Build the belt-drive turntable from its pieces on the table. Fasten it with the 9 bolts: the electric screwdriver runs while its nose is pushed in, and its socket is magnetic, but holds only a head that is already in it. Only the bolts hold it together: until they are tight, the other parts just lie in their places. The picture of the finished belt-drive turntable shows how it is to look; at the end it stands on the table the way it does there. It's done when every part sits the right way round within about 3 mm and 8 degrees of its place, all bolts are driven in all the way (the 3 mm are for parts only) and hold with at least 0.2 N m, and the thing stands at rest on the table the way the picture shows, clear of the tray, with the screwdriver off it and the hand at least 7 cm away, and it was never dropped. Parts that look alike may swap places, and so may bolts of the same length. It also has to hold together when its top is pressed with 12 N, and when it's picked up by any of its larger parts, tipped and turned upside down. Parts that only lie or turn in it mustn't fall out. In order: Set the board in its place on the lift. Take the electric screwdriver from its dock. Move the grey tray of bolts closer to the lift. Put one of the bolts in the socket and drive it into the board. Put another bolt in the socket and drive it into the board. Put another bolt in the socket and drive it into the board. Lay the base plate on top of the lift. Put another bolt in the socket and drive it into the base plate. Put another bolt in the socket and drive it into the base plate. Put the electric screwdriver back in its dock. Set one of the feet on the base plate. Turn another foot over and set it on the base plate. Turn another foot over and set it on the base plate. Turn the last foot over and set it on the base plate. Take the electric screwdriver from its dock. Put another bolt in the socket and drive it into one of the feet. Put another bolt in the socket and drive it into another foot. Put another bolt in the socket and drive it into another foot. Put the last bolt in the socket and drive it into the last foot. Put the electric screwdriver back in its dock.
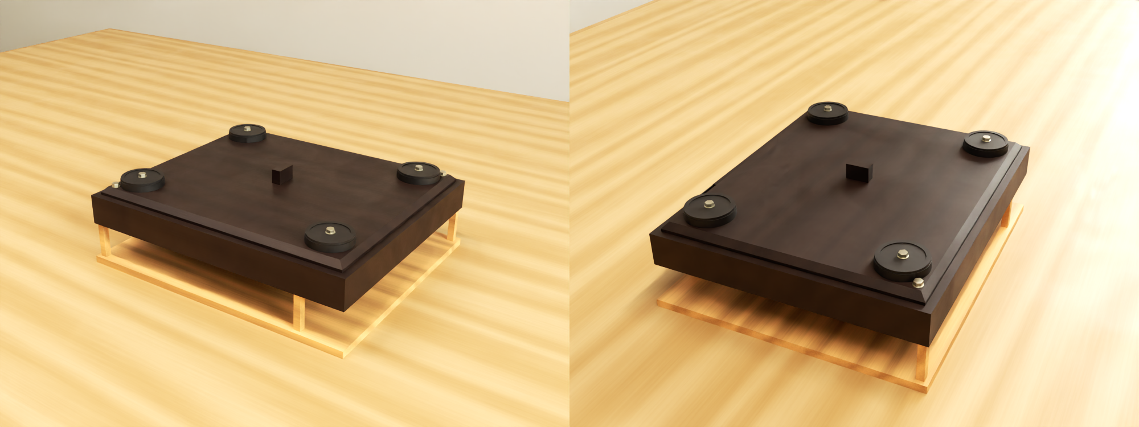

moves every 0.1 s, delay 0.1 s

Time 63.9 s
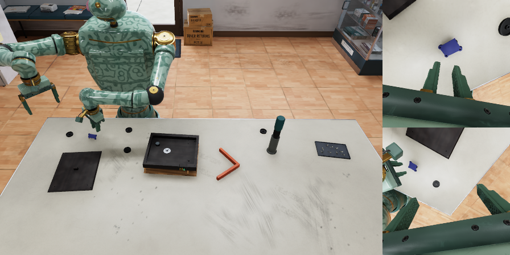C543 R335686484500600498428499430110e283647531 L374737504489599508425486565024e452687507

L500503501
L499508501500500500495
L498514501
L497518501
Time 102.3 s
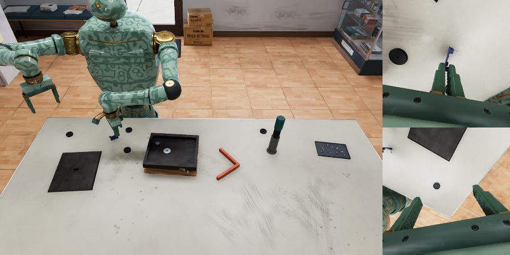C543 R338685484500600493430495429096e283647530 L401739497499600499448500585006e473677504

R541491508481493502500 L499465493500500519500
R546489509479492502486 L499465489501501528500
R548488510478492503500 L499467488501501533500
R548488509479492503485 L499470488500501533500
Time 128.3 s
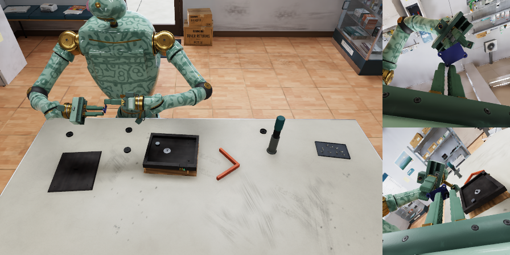C543 R401686477600500496497550413014e301703531 L403678484400493498505448415008e510698532

R494499500 L506499501
R487500501500500501504 L514501501501500499500e507500507
R477503502501500504500 L525506500505500494500
R468507503502500509500 L533512499510500487500
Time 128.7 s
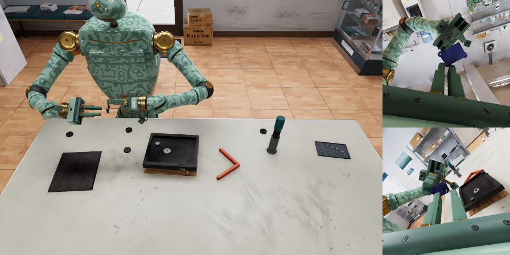C543 R397686477600501496496550413018e299703532 L407679484400495498504450414008e512698533

R462513506503500519500 L539517497515499480500
R460519509504500527505 L541520496519498476500
R458522509505501531500 L544522496521496474500
R457523508506502533504 L545523497520493473500
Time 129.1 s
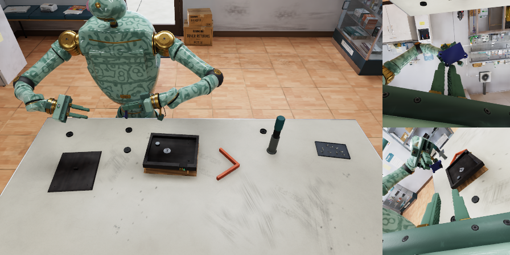C543 R380693480595532496480551416023e287692536 L424686482403526498495472404008e524684537

R456522508506503534500 L546523496519491473500
R456521508505503534504 L547522495519490473500
R456520508504503533500 L547522495518489472500
R455519508504504534504 L548522495516487472500
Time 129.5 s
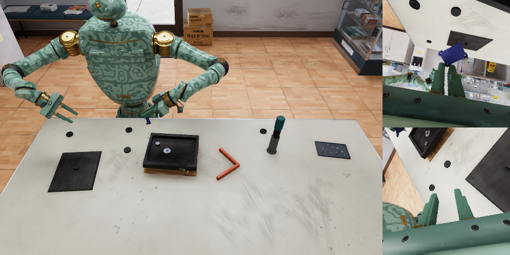C543 R362702483569573497453541422031e278676538 L444696480421562498503502400008e529671540

R453518508503505534500 L548521496514485472500
R453517507503504533504 L548521496512484472500
R455515507502504531500 L548520496511483472500
R460512507501504528500 L548519495509481472500
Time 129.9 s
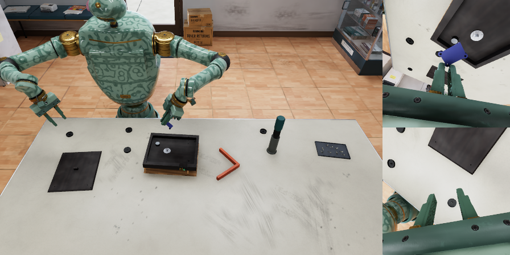C543 R342710487527596498433517427039e277668538 L465705478453588499530515406008e530664540

R471508505501503521500 L548519495507481472500
R482504503501502514500 L545520496505482473500
R491502501 L535523497503485479500
R497500501500500502504 L524525498502490485500
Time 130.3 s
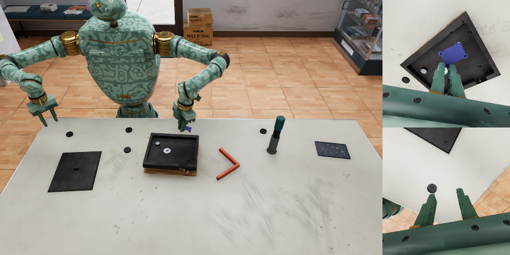C543 R331713489501600499428499430039e277664537 L485714476490599500560506420008e529661538

L512521499501496492500
R500499500500500501497 L503515500
hold
R501500501500500500500 L499502501
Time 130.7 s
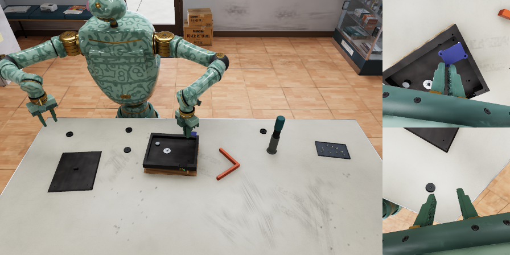C543 R330713489499600498428498430040e277664537 L490722476499600501565501424008e528663537

hold
hold
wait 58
L500500500
L500505501501499499500
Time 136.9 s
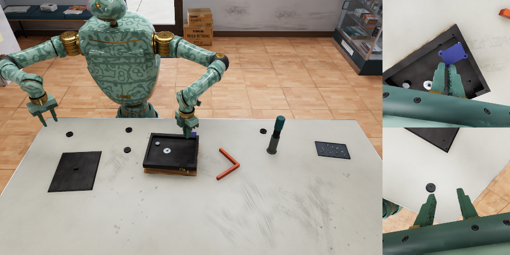C543 R330713489499600499428499430040e277664537 L490722476499600501565501424008e528663537

L499512501502497498500
L499518501503496498500
L500520502503496497500
L500515502502498498500
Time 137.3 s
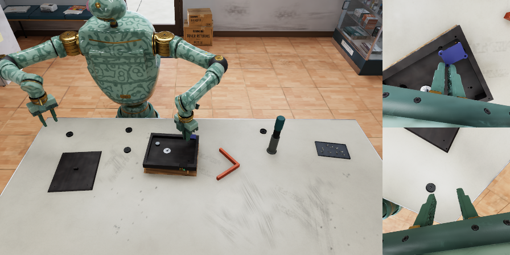C543 R330713489499600499428499430040e277664537 L489729476502600505568502427008e527665535

L499508501
L500503500
hold
hold
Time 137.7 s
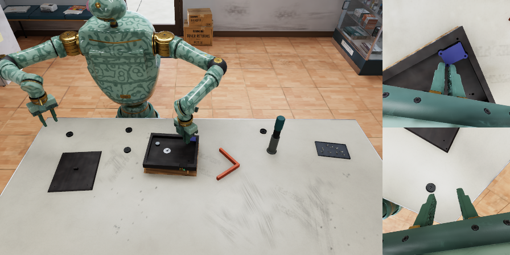C543 R330713489499600499428499430040e277664537 L489732476503600506569502427008e526667534

hold
hold
hold
L500500501
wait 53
L500500501
L500502501
L500504501
L500504501
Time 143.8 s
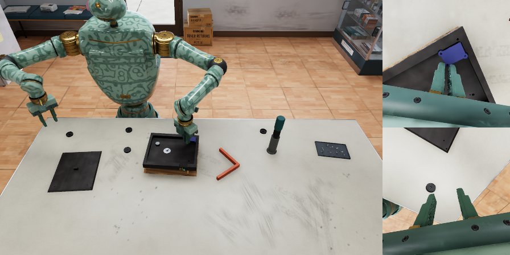C543 R330713489499600499428499430040e277664537 L489733476503600506569502427008e526667534

L500502501
hold
hold
hold
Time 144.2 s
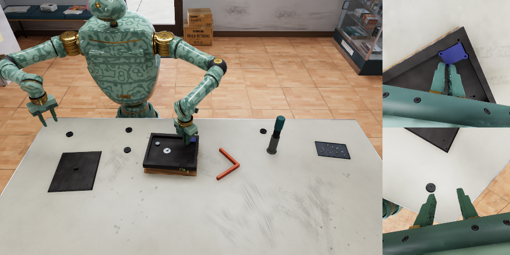C543 R330713489499600499428499430040e277664537 L489734476503600506569502427008e526667534

hold
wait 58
L500500499
L499500499
L499501500
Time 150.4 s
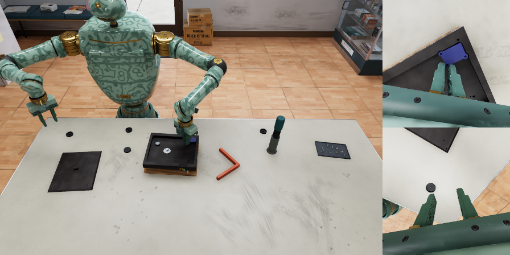C543 R330713489499600499428499430040e277664537 L489734476503600506569502427008e526667534

hold
L500501501
hold
hold
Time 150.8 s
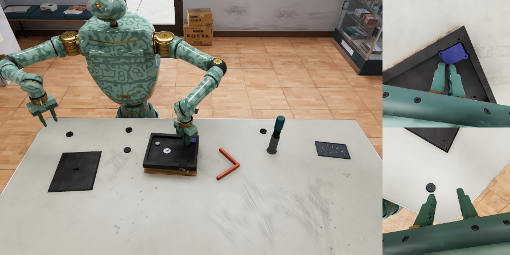C543 R330713489499600499428499430040e277664537 L489734476503600506569502427008e526668534

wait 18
L500499500500499500500
L500499500497499502500
L500500500495499503500
L501501501496499503500
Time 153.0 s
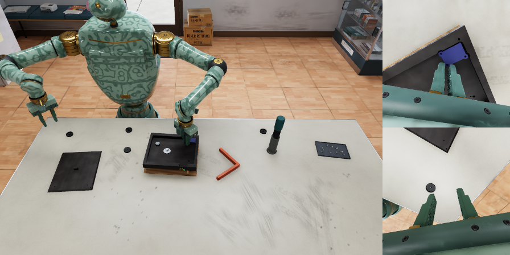C543 R330713489499600499428499430040e277664537 L489734476501600503569501428008e526668535

L500502501
L500503500
L500504500
L500503500
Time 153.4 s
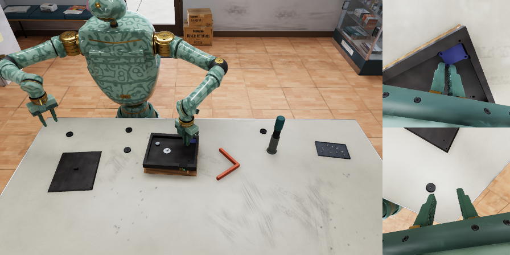C543 R330713489499600499428499430040e277664537 L489736476499600501570501428008e528669537

L500501501499500500500
hold
hold
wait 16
L500500500500500500505
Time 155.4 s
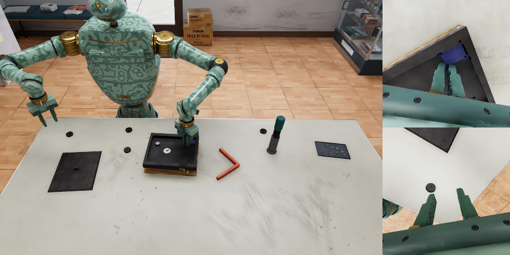C543 R330713489499600499428499430040e277664537 L489736476499600500570500428008e528669537

hold
hold
hold
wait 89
R500499500500500500504 L500499501
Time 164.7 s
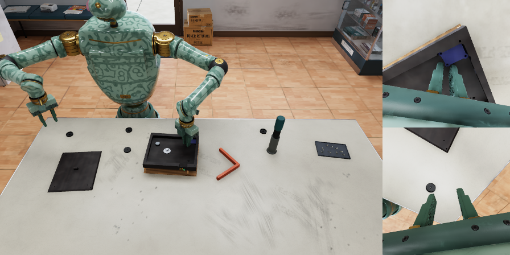C543 R330713489499600499428499430040e277664537 L489736476499600500570500428013e528669537

R504498500 L500494501
R511497500499500499500 L500488501500500500504
R522493498 L499478501
R532489496498501498503 L497468503500500500503e502484501
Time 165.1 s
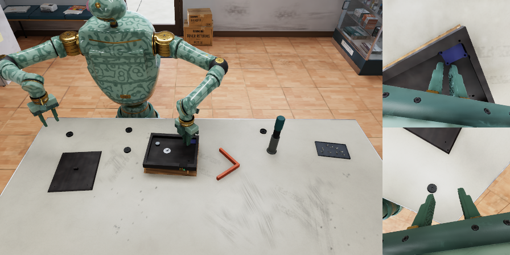C543 R333712489500600498428499430044e278664535 L489734476499600500570500428017e528668537

R540486495497501498500 L492461506
R546485496497501498503 L486456509500500500507
R548484496497501497500 L481456510
R549483495497502497504 L478455509501500500506
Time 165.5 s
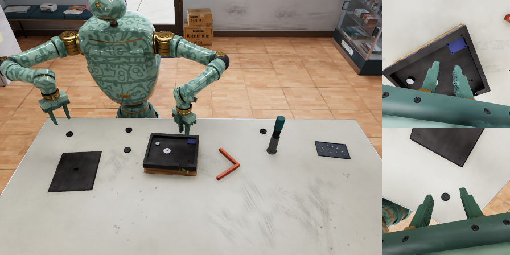C543 R349707486502600495427498431050e286661525 L486718479499600500570500428027e529661538

R548484495497502497500 L478454509
R548484496497501497503 L479453510500500500506
R548484496497501497500 L480457510
R549484496497501497503 L482463510501500500500
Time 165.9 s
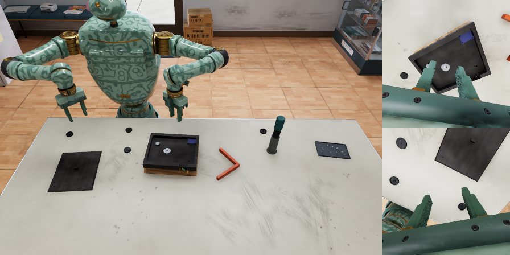C543 R370700484506599490426498433057e300655514 L477698482499600499570500429039e527654535

R550484496497501497500 L487474507
R551485495497501496504 L492484504
R551486495496501496500e541494488 L496492502
R549485495496501497503 L499497501500500500504
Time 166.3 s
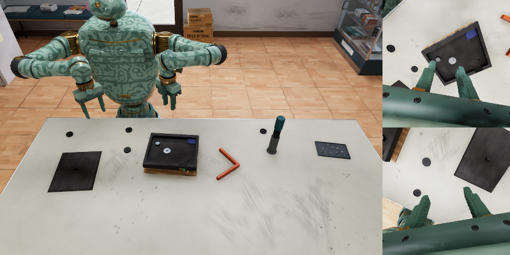C543 R393694482509599486424498435064e318650507 L471686486500600500570500429039e524648532

R547485494497501497500
R545484494497501496500
R542485495497501496500
R538487496497500497503
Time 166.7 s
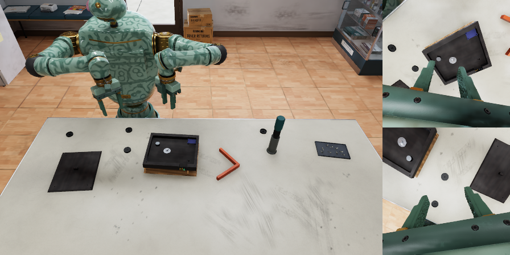C543 R413687479513598482423498436067e337646504 L470685486500600500570500429043e524648532

R528490497497500498500
R517494498 L500500501500500500503
R507496499
R502498499 L499499500500500500496
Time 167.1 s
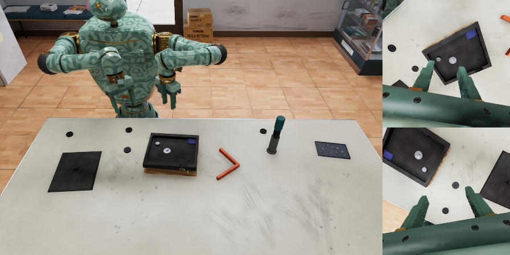C543 R426683477515597479423498437070e348643504 L471685486500600500570500429046e524648532

hold
L500499501500500500496
L500500501
hold
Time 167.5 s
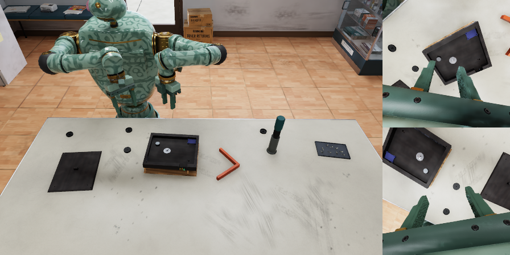C543 R427683477515596479423498437070e349643504 L470685486500600500570501429042e524648532

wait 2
L500499501500500500503
hold
L500499500500500500496
hold
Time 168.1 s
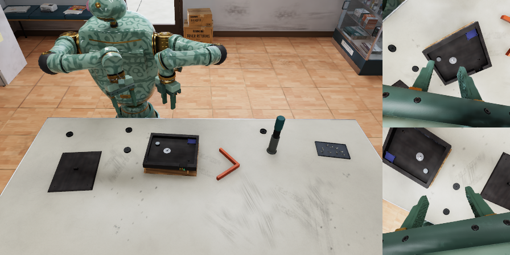C543 R427683477515596479423498437070e349643504 L470685486500600500570501429045e524648532

B500503500
B500508500
L501500501 B500513500
B500517500
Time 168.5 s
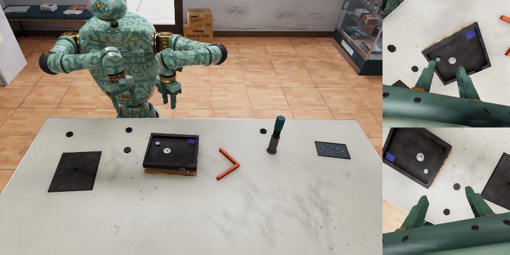C543 R428683477516596479423499437070e350643504 L472685486500600500570501429040e526648532

B500521500
B500526500
B500530500
B500534500
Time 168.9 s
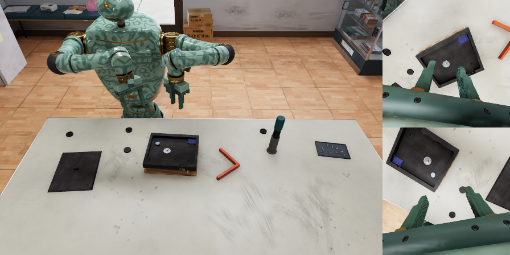C543 R437683477516596479423499437070e360643504 L481685485500600500570501429040e535648532

B500538500
B500541500
B500545501
B500547501
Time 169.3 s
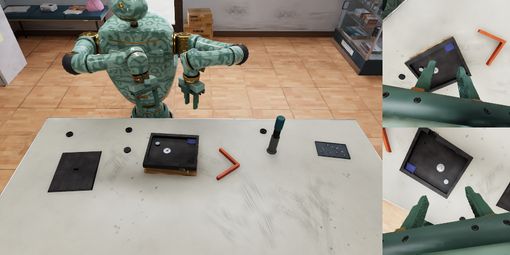C543 R453683477516596479423498437070e376643504 L497685485500600500570501429040e551648531

B501551500
B501553500
B500555500
B500557500
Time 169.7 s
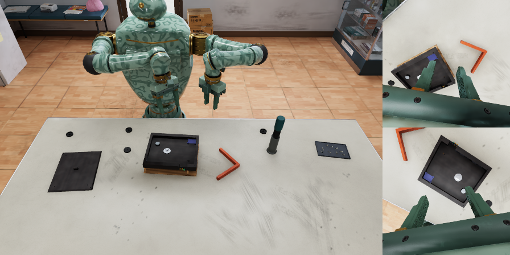C543 R476683476516596479423498437070e398643503 L519685485500600500570501429040e573648531

B500558500
B500559500
B500560501
B500561501
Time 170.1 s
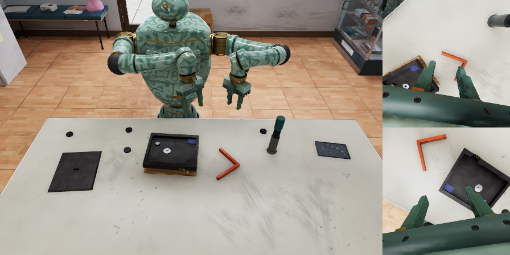C543 R501683476515596479423498437070e423643503 L545685484500600500570501429040e598648531

B500561500
B500560500
B500559500
B500558500
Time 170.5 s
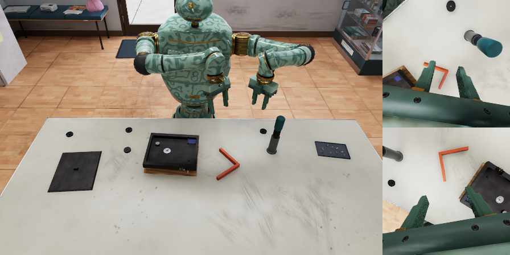C543 R528683476515596479423498436070e450643502 L572685484500600500570501429040e625648531

B500558500
B501557500
B501553501
B500551501
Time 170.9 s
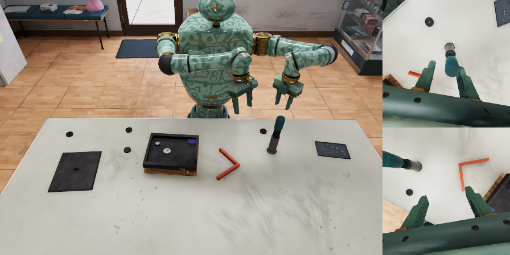C543 R554683475515596479423498436070e475643502 L597685484499600500570501429040e651648530

B500548500
B500545500
B500543500
B500539500
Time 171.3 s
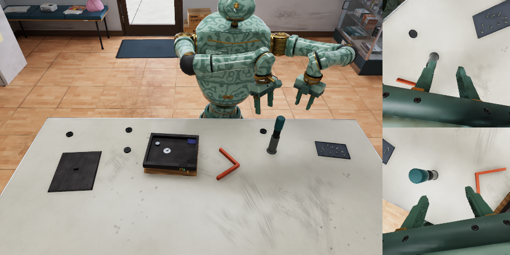C543 R575683475515596479423498436070e497643502 L619685484499600500570501429040e672648530

B500535500
B500531500
B500528500
B500523500
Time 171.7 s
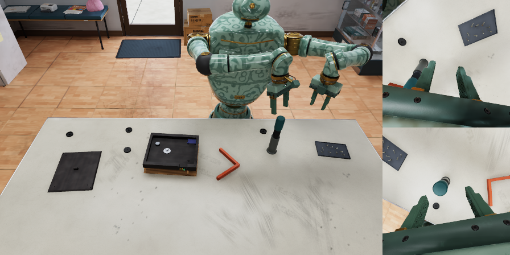C543 R590683475515596479423498436070e512643502 L634685484499600500570501429040e688648530

B500518501
B500514501
B500510500
hold
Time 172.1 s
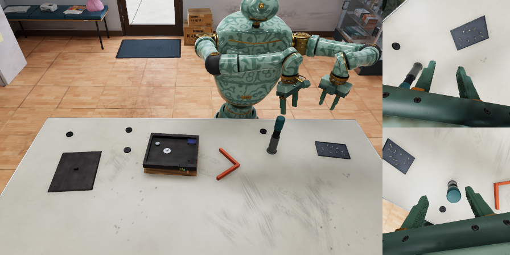C543 R599683475515596479423498436070e521643501 L643685484499600500570501429040e696648530

hold
hold
hold
hold
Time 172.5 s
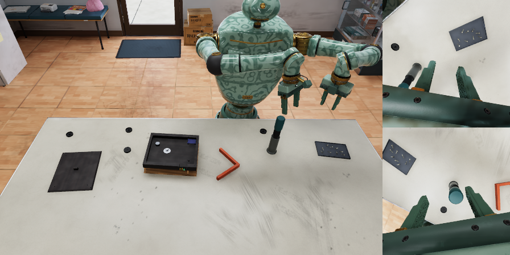C543 R600683475516596479423498436070e522643501 L644685483500600500570501429040e697648530

hold
hold
hold
hold
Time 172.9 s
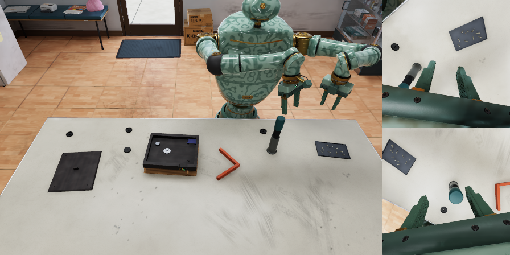C543 R600683475516596479423498436070e522643501 L644685483500600500570501429040e697648530

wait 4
R498500501
R495501502
R494504502
R495511502
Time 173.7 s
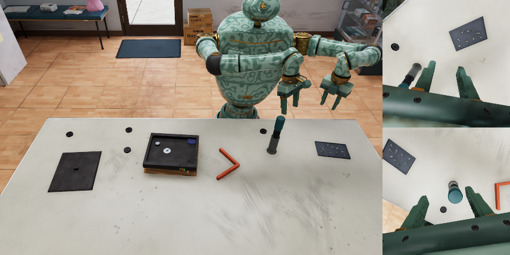C543 R599683475516596479423498436070e521643501 L644685483500600500570501429040e697648530

R496515501500501500500
R498512501
R500507501
hold
